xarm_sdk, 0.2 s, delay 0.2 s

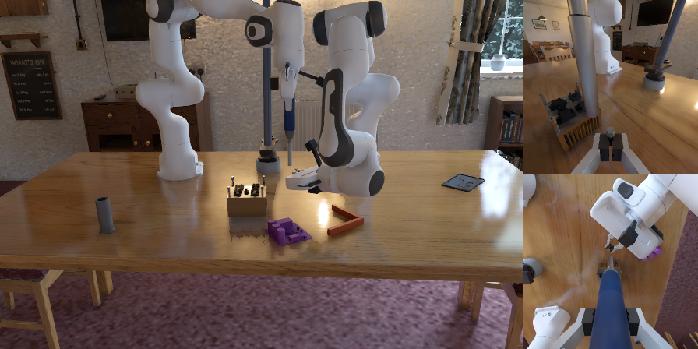R 403 109 345, -1 -1 -100, 100 0 -1, 32. L 400 135 128, -64 -76 -14, -77 64 0, 3. Camera 1678 178 585, -93 -12 -34, -11 99 -4
right.set_servo_cartesian([402.9, 109.4, 345.3, -179.5, 0.3, 90.0])
right.set_gripper_position(341)
left.set_servo_cartesian([400.5, 135.0, 128.2, 179.5, -82.2, -129.6])
left.set_gripper_position(30)

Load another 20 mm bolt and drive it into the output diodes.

right.set_servo_cartesian([398.1, 128.0, 350.0, -179.5, 0.0, 90.0])
right.set_gripper_position(0)
left.set_gripper_position(0)
